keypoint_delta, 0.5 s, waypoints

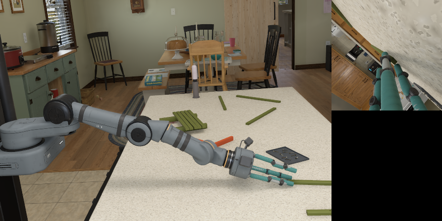R 370 607 1212, 93 31 -17, -30 95 5, 36. Base. Camera 631, -2 27 96, 100 8 0

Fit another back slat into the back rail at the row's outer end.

R499502499498509500504490499 B500500500
